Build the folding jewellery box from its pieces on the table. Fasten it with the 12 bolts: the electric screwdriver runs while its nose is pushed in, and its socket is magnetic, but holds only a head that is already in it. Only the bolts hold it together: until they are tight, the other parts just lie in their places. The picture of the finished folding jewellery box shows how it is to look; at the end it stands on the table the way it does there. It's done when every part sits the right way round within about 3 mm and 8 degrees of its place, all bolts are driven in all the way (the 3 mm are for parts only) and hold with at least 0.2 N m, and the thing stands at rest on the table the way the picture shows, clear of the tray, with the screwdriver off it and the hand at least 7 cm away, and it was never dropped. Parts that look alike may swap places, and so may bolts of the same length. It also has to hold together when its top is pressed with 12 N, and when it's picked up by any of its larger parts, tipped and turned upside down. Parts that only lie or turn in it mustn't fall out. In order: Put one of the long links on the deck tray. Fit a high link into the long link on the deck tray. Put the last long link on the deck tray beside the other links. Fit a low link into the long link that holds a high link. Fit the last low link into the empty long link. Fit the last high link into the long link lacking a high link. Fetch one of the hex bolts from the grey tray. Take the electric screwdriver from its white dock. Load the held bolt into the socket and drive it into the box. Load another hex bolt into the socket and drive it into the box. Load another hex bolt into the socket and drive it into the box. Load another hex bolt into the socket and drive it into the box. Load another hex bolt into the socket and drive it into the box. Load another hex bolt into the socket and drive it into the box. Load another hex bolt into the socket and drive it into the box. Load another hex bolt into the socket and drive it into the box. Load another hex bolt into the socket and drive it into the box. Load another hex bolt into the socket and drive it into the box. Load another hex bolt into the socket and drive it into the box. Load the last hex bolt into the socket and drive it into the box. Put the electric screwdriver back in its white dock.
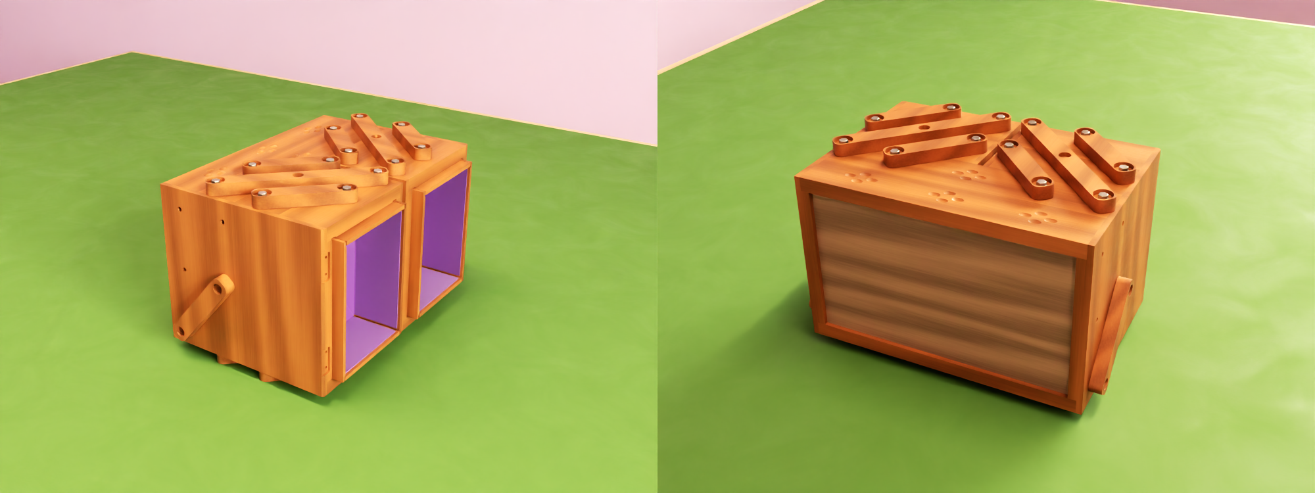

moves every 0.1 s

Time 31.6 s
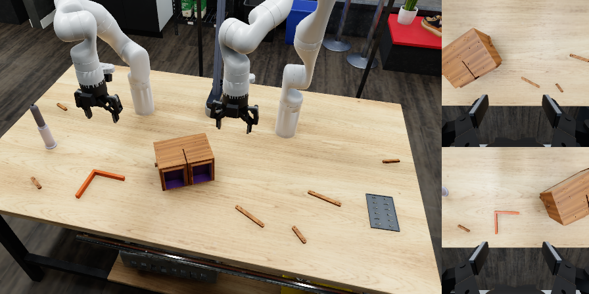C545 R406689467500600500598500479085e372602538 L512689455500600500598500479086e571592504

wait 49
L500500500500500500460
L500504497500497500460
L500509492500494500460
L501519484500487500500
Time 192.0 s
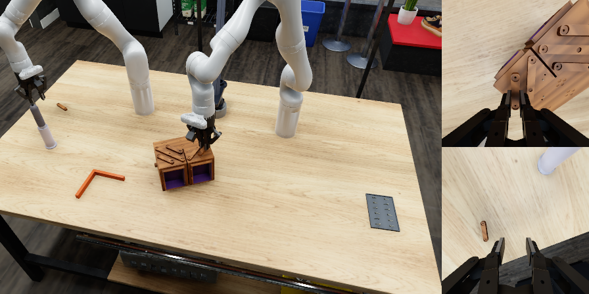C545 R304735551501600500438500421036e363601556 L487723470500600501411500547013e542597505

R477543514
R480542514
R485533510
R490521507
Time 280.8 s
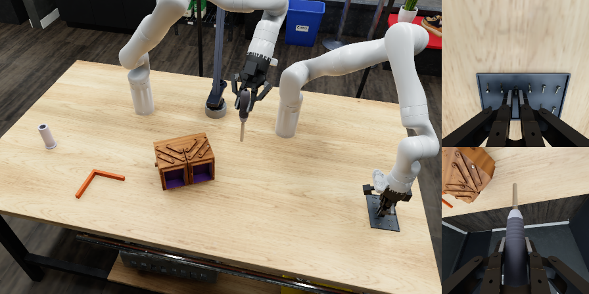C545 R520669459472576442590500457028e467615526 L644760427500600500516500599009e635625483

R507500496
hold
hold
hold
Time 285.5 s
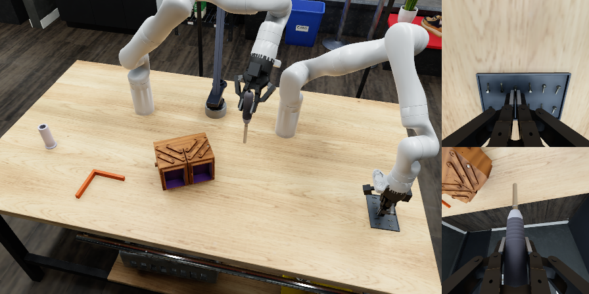C545 R522669458472576441590500457028e469616526 L644760427500600500516500599002e635625483

L498488502500500501500
L487479504501500505500
L473475508503501510500
L460477511503501515500
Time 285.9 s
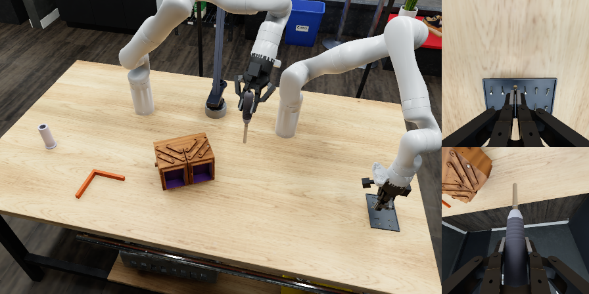C545 R522669458472576441590500457028e469616526 L637753429493600502517499599002e635622487

L453480513504501518500
L450483514505501519500
L449483514505501519500
L449483515504501520500
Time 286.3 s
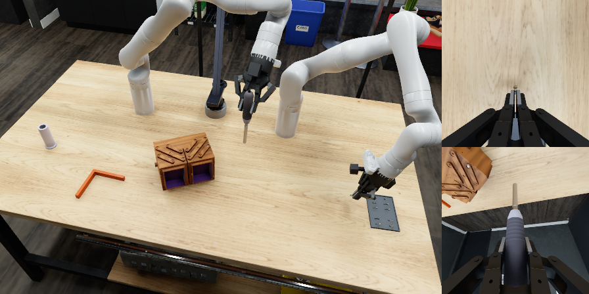C545 R522669458472576441590500457028e469616526 L617744435468594507518499598002e639622492

L447482515504501521500
L448481516505501520500
L449481516505501520500
L449481515504500520500
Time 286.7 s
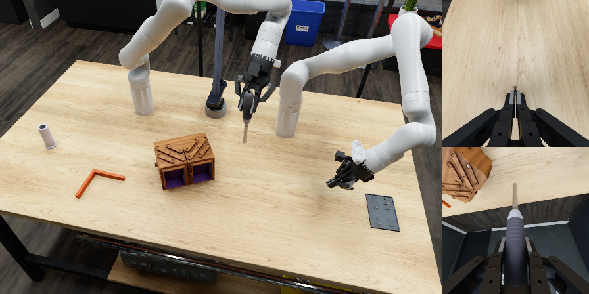C545 R522669458472576441590500457028e469616526 L594736441443581513520499598002e644626495

L448482514504500520500
L448481514504501520500
L450481514504500520500
L450481515505500520500
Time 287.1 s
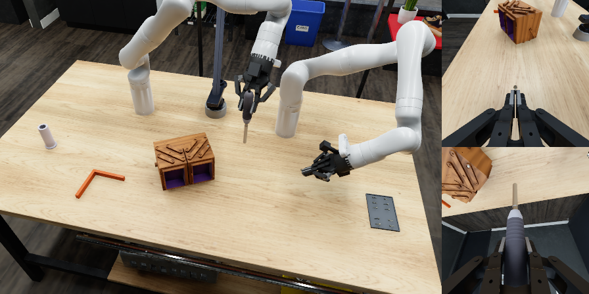C545 R522669458472576441590500457028e469616526 L572727447422561517521499598002e650633495

L451481516505500520500
L450481516504500520500
L450481515504500520500
L450482516504500519500
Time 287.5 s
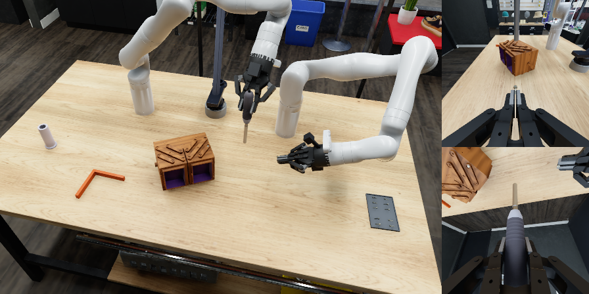C545 R522669458472576441590500457028e469616526 L551719453409535521522499598002e656645491

L450484515504499517500
L451489514503499513500
L456495513502500508500
L468499509501500504500
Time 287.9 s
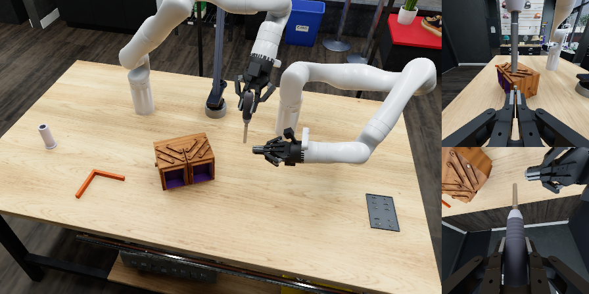C545 R522669458472576441590500457028e469616526 L530714459404516522522499598002e658659483

L481501505
L491501502
hold
hold
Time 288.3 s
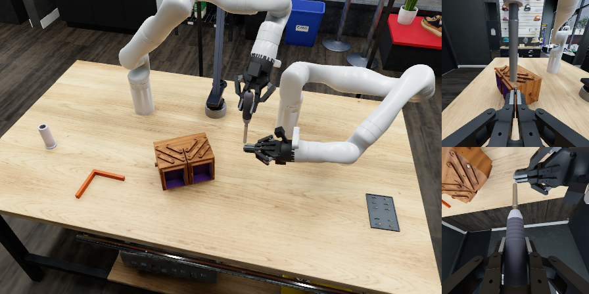C545 R522669458472576441590500457028e469616526 L525714460403515522522499598002e657661480

hold
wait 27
R500500501
R500501503
R500502504
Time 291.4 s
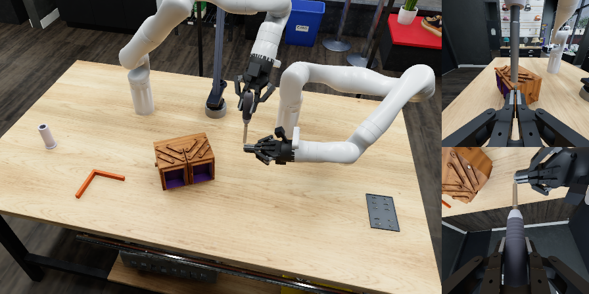C545 R522670459472576441590500457028e468616526 L525714460403515522522499598002e657661480

R500503503
R500505501
R500505500
R500504500
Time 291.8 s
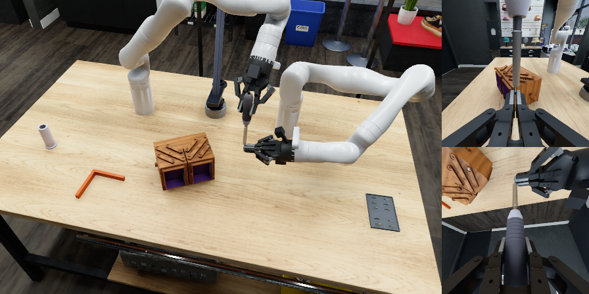C545 R522672459472576441590500457028e468615526 L525714460403515522522499598002e657661480

R500502500
R499501500
R498501499
R499502499
